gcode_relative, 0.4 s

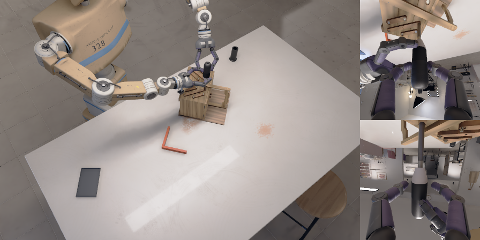R 595 122 1042, 49 85 -19, -86 50 0, 50, tips 0 -34 146, 0 33 146. L 597 130 1078, 41 -47 -78, 75 66 -1, 28, tips 0 22 145, 0 -23 146. Base. Camera 996 -780 2135, -28 47 -84, 85 52 0

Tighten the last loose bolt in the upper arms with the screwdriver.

T1 G91 G1 X-7.8 Y-2.1 Z16.2
T2 G91 G1 X-6.2 Y-3.0 Z16.0 A0.0 B0.0 C0.0 S12.9
